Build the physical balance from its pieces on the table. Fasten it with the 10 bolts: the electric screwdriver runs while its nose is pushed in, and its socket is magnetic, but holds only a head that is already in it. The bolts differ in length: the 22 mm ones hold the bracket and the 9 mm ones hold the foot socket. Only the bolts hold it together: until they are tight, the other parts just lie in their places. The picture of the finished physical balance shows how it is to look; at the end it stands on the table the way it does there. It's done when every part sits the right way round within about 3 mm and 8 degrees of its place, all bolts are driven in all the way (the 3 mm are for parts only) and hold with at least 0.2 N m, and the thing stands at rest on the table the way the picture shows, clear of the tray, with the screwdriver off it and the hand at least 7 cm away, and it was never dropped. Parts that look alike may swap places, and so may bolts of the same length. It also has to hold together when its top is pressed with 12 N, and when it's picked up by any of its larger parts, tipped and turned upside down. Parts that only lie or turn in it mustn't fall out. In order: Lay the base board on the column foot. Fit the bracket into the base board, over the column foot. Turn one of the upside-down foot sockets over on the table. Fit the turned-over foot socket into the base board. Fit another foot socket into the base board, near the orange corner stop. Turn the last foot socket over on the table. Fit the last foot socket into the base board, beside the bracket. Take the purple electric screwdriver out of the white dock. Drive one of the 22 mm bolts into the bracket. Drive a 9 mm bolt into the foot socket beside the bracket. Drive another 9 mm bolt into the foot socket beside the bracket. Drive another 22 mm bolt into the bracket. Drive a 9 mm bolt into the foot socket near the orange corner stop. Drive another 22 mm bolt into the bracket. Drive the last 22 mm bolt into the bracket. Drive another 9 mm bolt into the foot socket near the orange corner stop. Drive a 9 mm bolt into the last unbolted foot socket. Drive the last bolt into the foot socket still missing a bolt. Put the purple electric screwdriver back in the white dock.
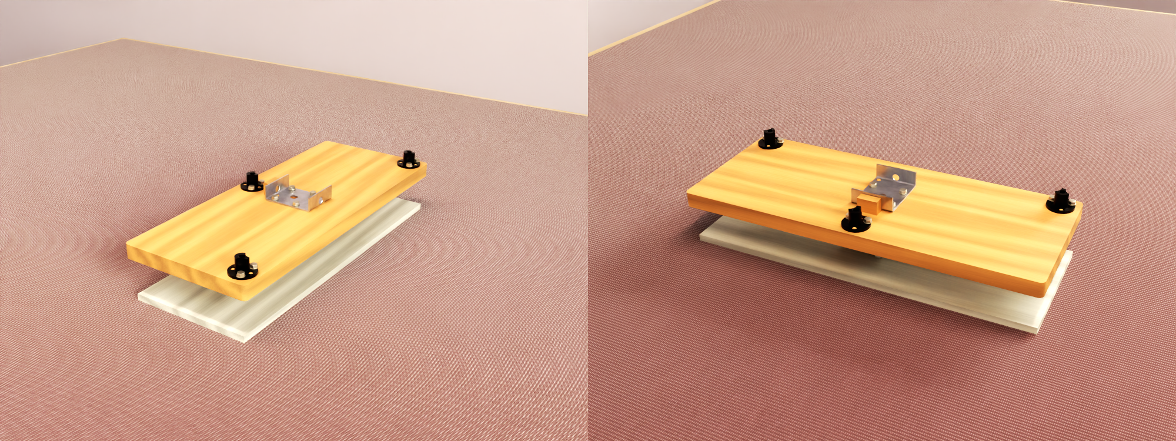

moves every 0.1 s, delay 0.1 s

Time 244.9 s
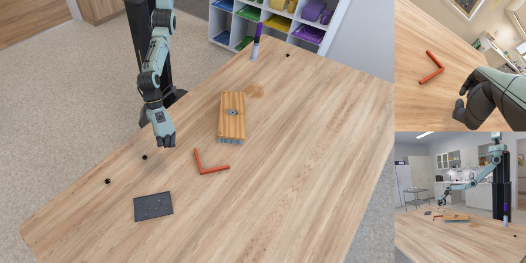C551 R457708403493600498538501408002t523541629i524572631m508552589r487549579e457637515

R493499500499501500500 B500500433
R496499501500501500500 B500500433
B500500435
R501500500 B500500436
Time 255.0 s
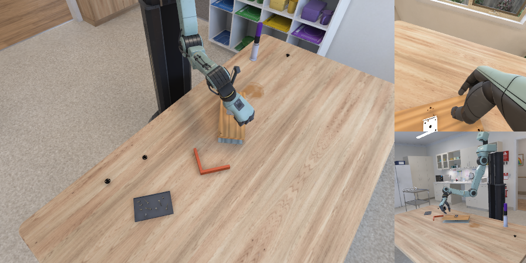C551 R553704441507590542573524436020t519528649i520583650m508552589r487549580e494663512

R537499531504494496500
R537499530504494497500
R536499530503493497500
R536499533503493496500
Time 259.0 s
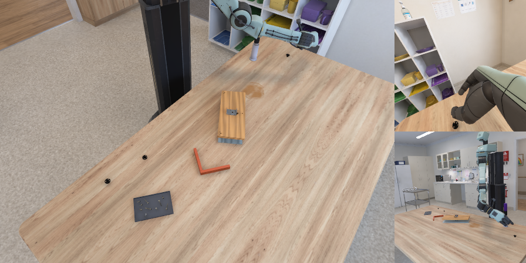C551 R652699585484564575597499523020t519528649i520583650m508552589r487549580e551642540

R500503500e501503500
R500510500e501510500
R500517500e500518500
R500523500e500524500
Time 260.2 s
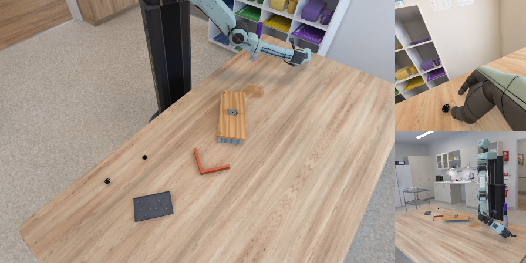C551 R651727585485564575598498521020t519528649i520583650m508552589r487549580e551666540

R501503499e501515499
hold
hold
hold
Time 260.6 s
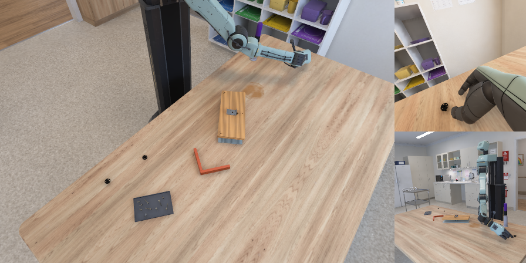C551 R652727584484564575597499522020t519528649i520583650m508552589r487549580e551670540

hold
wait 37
R499501502500499500500
R496503508500497500500
R494504513500495501500
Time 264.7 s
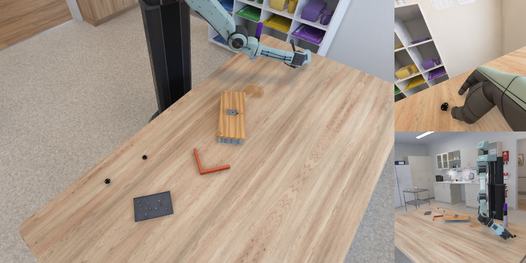C551 R651728585483563575597498524020t519528649i520583650m508552589r487549580e551670540

R493505513500494500500
R493504512500495500500
R493505511500496500500
R494504510
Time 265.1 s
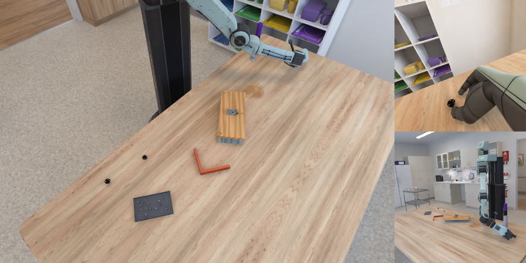C551 R648730591476563574595499531020t519528649i520583650m508552589r487549580e554668542

R495503509
R495503507
hold
hold
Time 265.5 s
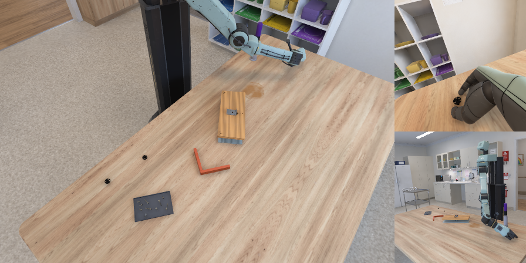C551 R645732594476563573595499532020t519528649i520583650m508552589r487549580e551670543

hold
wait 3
R500500500
R500501500
hold
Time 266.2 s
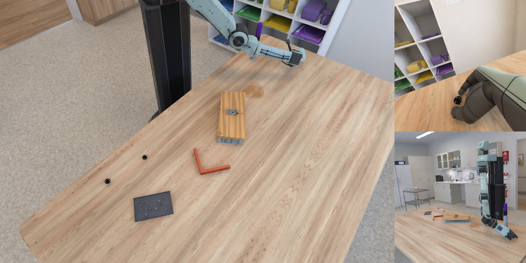C551 R646732594476563574595499532020t519528649i520583650m508552589r487549580e552670543

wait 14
R500500501
R501499502
R501499502
hold
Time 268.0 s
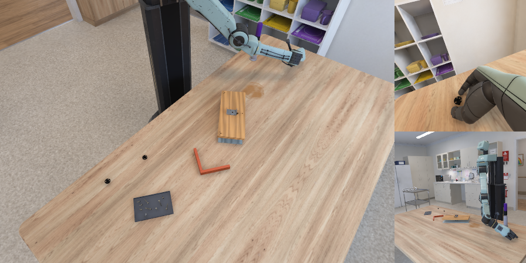C551 R646731595476563573595499532020t519528649i520583650m508552589r487549580e552669544

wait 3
Rt500503500
Rt500506500i500497501
hold
Rt500505500i500495500
Rt500504500i501493500
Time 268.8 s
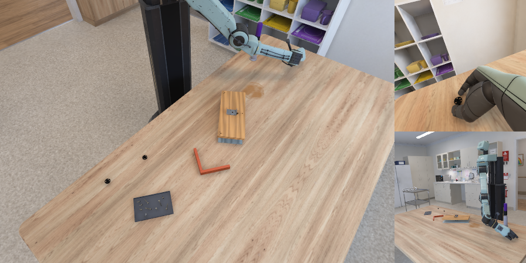C551 R646731595476563574595499532014t519534649i520581651m508552589r487549580e552669544

Rt500504500i501493500
Rt500504500i501494500
Rt500501499i500497499
Rm500500499r500500498
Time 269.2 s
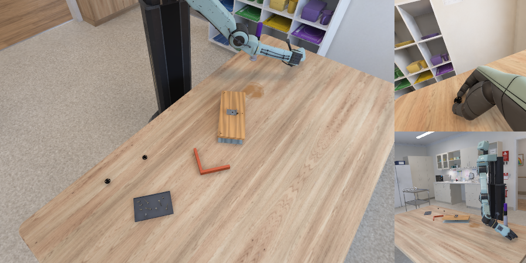C551 R646731595476563574595499532008t520536649i521576651m508552589r487549580e552669544

Rm500500498
Rt500502500m500500497r500500498
Rr500500498
hold
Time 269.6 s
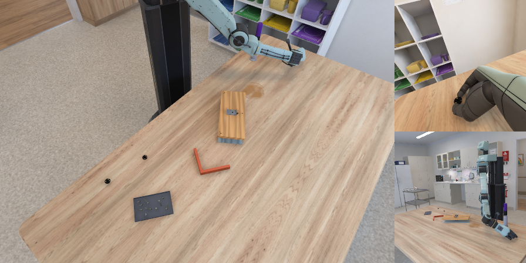C551 R646731595476563573595499532009t519535649i521575650m508552587r487549578e552669544

hold
R500498501498498500500
R501495502495495499500
R501493502492492496500m500500499
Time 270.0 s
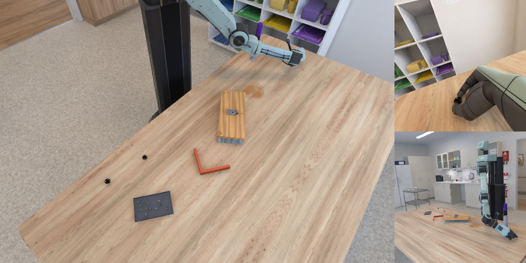C551 R646731595474565572594499534009t519535649i521575650m508552587r487549576e553668544

R500494502490490494500
R500494503489489493500
R501494503488488493500
R501496503488488493500
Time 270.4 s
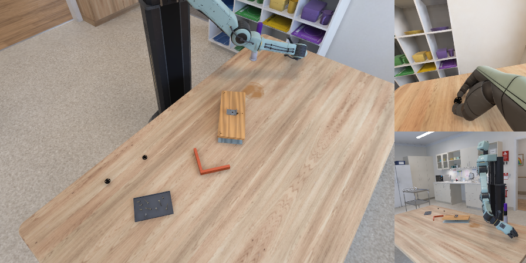C551 R646729595471577556587497549009t519535649i521575650m508553586r487549576e556665546

R500496504489488493500
R500496503489488493500
R499497502489488492500
R499498503490488491500
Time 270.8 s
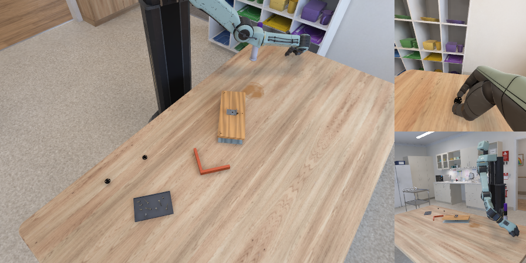C551 R646728596472589537577497564009t519535649i521575650m508553586r487549576e558663550

R498499503491488490500
R498499502491488490500t501503499
R497499503492488490500
R498498503492489490500
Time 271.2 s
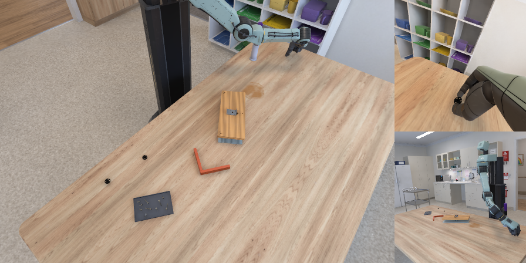C551 R646728596482596519563496578009t520536649i521575650m508553586r487549576e556665553

R498499502492489489500
R498500502492488489500
R497500502492488489500t500502500
R497500501493488489500
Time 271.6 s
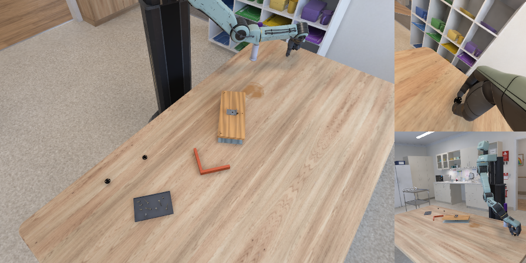C551 R646728597496600506547497588009t520536649i521575650m508553586r487549576e552669555

R497501501495488488500
R498500501496489487500
R497500501497489487500
R497500500497488487500
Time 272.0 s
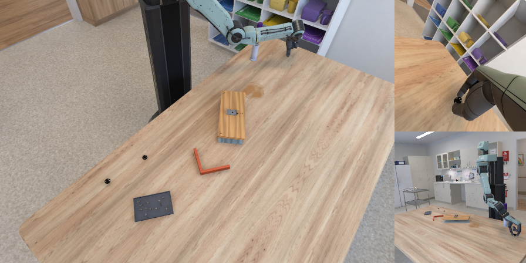C551 R645728597516599499530496595009t520536649i521575650m508553586r487549576e546674555

R497501500496488488500
R497502500496488488500
R497501500497488487500
R497501499498489487500
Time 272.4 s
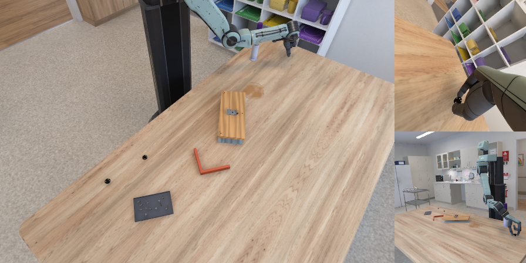C551 R645728597535594499511497599009t520536649i521575650m508553586r487549576e540679555

R497501499499489487500
R497502498500488487500
R498502498501488486500
R498503498501488486500
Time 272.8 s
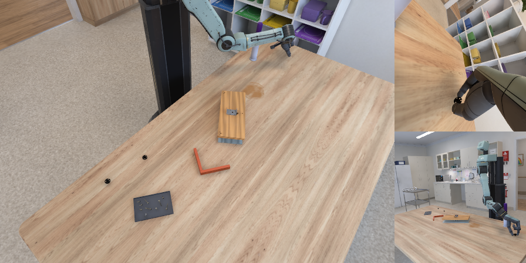C551 R644728597553584506493497600009t520536649i521575650m508553586r487549576e535683553

R497504498501488487500
R498503498502489487500
R498503498503489487500
R499504498504488487500
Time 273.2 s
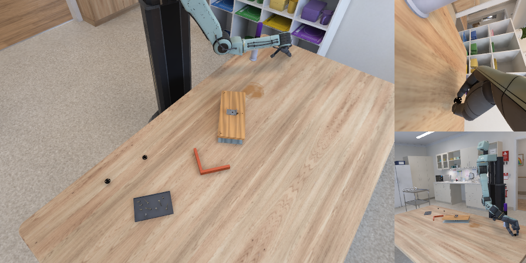C551 R644729596567571519475498597009t520536649i521575650m508553586r487549576e531685550

R500505498504488488500
R500506498505488488500
R500506497505488488500
R499506497505489489500
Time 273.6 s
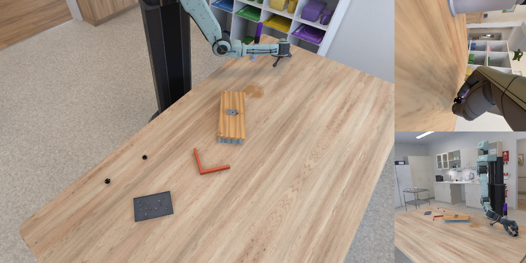C551 R644730596575555537457497590009t520536649i521575650m508553586r487549576e533684547

R498505497503493492500t499502499
R496504497501496497500
R494503496499498501500
R494502496499500502500t500502500
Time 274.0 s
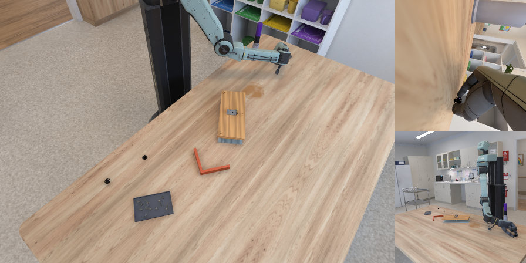C551 R643732595575547546449498586009t519536648i521575650m508553586r487549576e534683545

hold
R499500500499500501500
Rt501503500
R500500500500500500500
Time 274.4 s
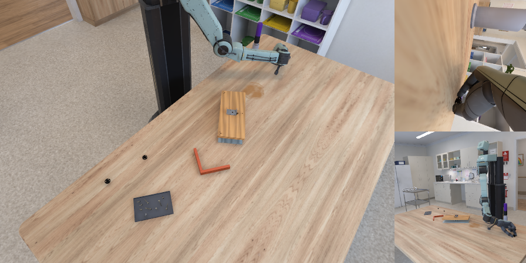C551 R642733594574549545449498586008t519537649i521575650m508553586r487549576e533684545

hold
R497501498t500500499
R494501497t500499500i500501500
R492501496501499500500t500499500
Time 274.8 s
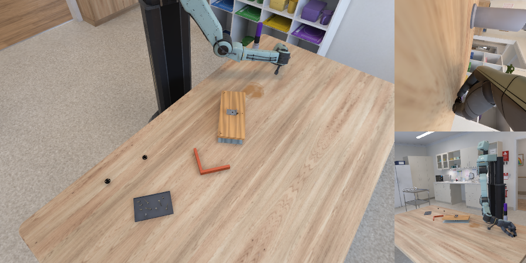C551 R641733594575549546449498586008t519537649i521575650m508553586r487549576e532684545

R492501496t500498500i500501500
R493500496500500500500i500502500
R494499497t500496500i499504500
R495498498t501493500i499508500m500500501r500500501
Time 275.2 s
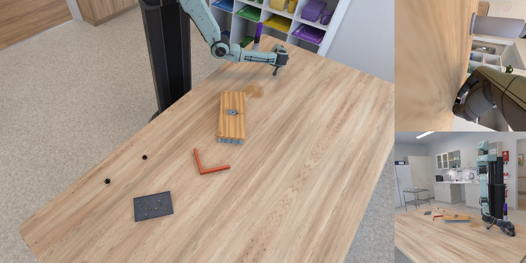C551 R638733592574548546448498586011t519535649i521576650m508553586r487549576e529686545

R498496498t501492500i499510500m500500502r500500502
R499492499t500495500i499506500m500500503r500500503
R500487500t500498500
R500482500m500500502
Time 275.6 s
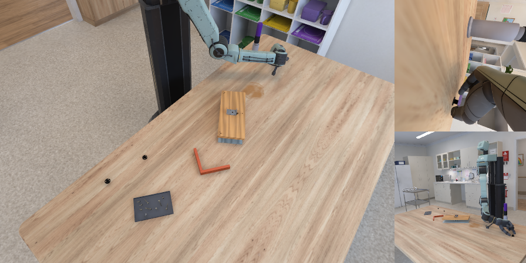C551 R637730592574548546448498586023t519527649i520586650m508552588r487549579e528687544

R500481500
R500488500
hold
hold
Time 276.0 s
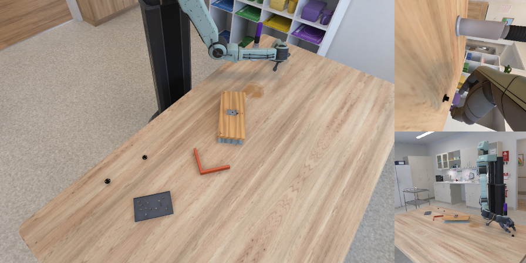C551 R637724592574548546448498586023t519527649i519586650m508552589r487549579e527687544

hold
hold
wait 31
Rt500496501i500505501
Rt500484502i499518502
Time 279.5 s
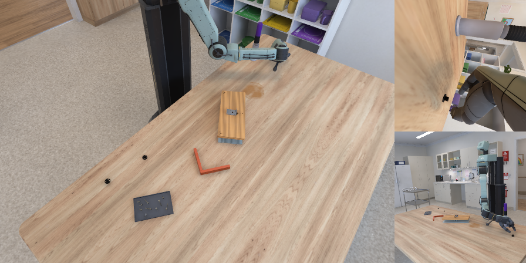C551 R637724592574548546448498586024t519526649i519587650m508552589r487549579e527687544

Rt501474502i500527501
Rt501470499i501532497
Rt500475496
hold
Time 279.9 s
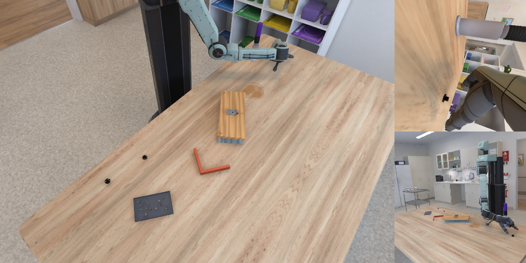C551 R637724592574548546448498586074t520494649i520622649m508552590r487549579e527687544

Ri500503499
hold
hold
Rt500502501i499497501
R499485500t500509502i499491502
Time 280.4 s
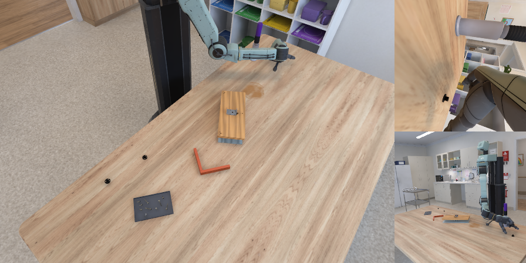C551 R637724592574548546448498586082t519487647i520624649m508552590r487549579e527687544

R498462499t500512501i500488501
R498462499t500514501i500488501
R499482500t500510500i500490500
Rt500510500i500490500
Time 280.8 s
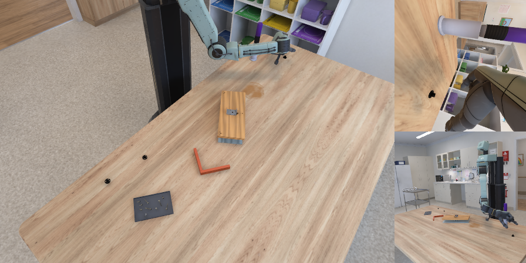C551 R636712591574549546448498586059t519502649i519609650m508552590r487549579e526687544

Rt500509499i500490496
Rt500510494i500490491
Rt501510487i501491486
Rt502510483i502492484
